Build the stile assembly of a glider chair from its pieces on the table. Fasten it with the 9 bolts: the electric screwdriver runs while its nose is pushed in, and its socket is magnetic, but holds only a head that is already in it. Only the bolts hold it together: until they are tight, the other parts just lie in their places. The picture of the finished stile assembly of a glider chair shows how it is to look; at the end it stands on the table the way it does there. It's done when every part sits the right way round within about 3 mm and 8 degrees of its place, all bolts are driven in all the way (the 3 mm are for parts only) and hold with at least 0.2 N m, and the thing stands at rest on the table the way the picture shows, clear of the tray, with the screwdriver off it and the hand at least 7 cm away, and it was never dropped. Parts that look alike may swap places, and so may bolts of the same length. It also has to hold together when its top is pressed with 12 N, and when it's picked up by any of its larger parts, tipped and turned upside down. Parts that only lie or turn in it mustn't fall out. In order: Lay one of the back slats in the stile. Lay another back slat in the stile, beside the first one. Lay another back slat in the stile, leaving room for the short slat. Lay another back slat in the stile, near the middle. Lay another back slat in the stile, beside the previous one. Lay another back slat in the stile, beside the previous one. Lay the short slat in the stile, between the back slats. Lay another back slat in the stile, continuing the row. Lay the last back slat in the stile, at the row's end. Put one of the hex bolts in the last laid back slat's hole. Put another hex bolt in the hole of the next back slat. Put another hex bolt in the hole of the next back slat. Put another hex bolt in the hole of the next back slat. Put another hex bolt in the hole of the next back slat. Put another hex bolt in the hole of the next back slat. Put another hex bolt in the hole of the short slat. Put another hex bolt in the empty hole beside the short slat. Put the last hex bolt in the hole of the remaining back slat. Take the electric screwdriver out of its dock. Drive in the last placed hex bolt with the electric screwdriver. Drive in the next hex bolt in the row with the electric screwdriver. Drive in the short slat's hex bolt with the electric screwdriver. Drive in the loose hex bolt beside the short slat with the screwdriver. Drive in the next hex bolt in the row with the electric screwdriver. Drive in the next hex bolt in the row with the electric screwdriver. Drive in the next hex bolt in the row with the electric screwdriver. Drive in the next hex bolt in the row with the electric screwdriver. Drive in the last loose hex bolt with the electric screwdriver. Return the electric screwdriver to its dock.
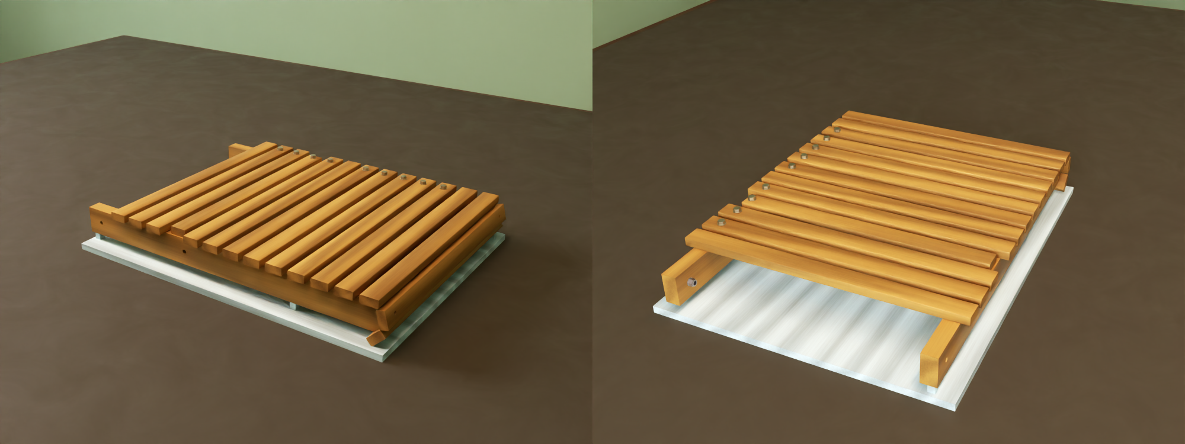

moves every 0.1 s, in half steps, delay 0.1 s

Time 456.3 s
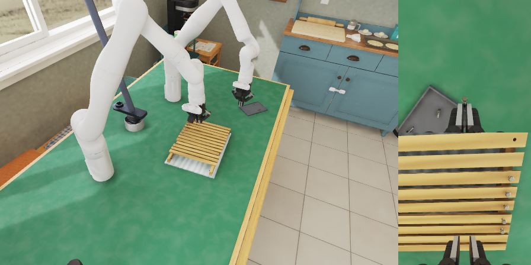C542 R511701486511596525407501537011e450566452 L569710536502600500410502543002e533570571

R588492555536504487500 L411490430463498520500
R588490553536504487500 L413490432462498518500
R578496550530504489500 L416492433462498518500
R563508545524504491500 L424496443466496519500
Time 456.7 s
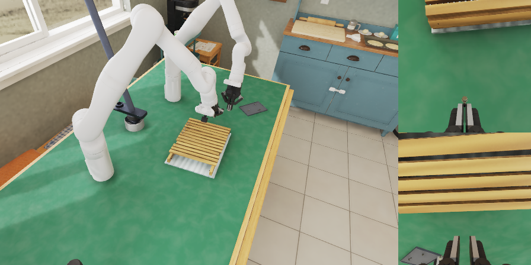C542 R526700496519588544408501539011e463571442 L553708523491597477409502542002e532571584

R536518536 L444504459475498513500
R518522521 L468510476484500508500
R505514513504500499500 L487508488
L494504496
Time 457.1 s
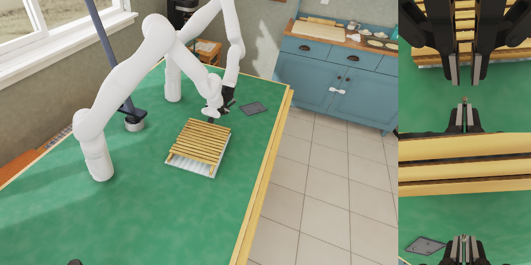C542 R536703504523582552409500541011e472577439 L541709514483590460408501540002e537576594

hold
R500498500
hold
hold
hold
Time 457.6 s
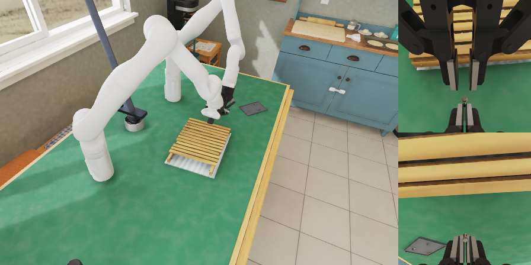C542 R536703504523582553409500541011e473577438 L541709514483590459409500540002e538578595

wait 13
R501504502
R503512508
R502520512498500501500
R502518512
R503514509
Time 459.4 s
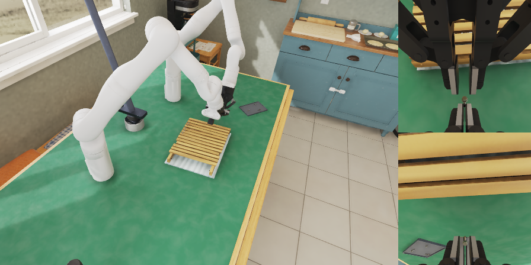C542 R536705505523582553409500541011e475579439 L541709514483590459409500540002e538578595

R505510507
R500506506
hold
R500502500500500500496
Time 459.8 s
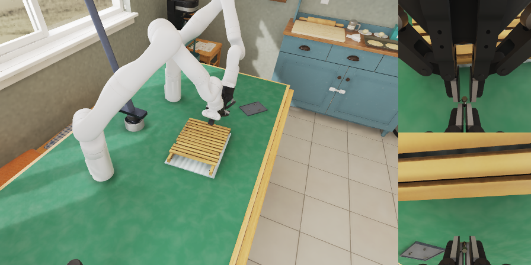C542 R537707507523582552409500541011e476581440 L541709514483590459409500540002e538578595

hold
hold
hold
R500500500500500500497
